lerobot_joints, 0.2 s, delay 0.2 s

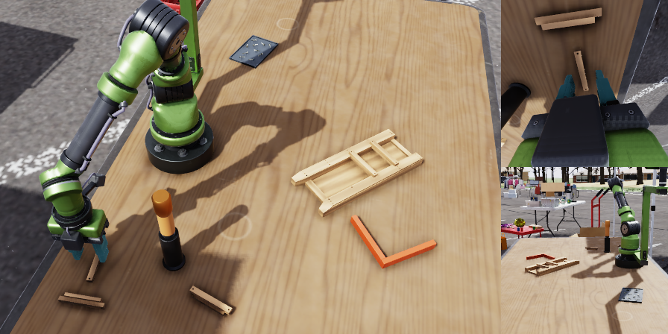R joints 61 33 -47 118 22 50 -62, -63 -358 37, 0 0 -100, -99 -15 0, 42. Camera 374 -795 888, -16 65 -74, 97 24 1
{"j1.pos": 61.0, "j2.pos": 33.1, "j3.pos": -46.8, "j4.pos": 118.3, "j5.pos": 22.3, "j6.pos": 50.2, "j7.pos": -61.8, "grip.pos": 45}

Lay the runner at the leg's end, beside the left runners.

{"j1.pos": 61.5, "j2.pos": 34.4, "j3.pos": -45.3, "j4.pos": 118.8, "j5.pos": 24.4, "j6.pos": 48.4, "j7.pos": -62.0, "grip.pos": 45}
